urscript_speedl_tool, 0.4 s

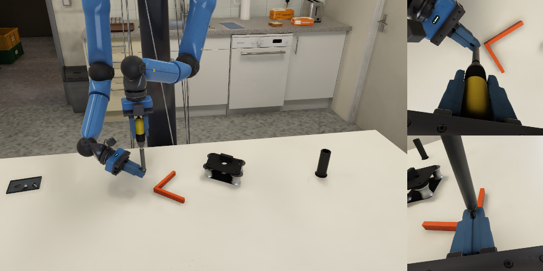R -222 714 990, 91 33 -26, -28 2 -96, 5. L -212 547 987, 3 100 -9, 96 0 29, 32. Base. Camera 802, 0 49 87, 100 -1 0

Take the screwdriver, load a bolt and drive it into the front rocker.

speedl(in_tool([0.000, -0.001, 0.003, 0.00, 0.05, -0.01]), a=5) # right
rq_move(254) # right
speedl(in_tool([0.000, 0.003, 0.000, -0.02, -0.01, -0.27]), a=5) # left
rq_move(255) # left
set_base([0.000, 0.000, 0.000])
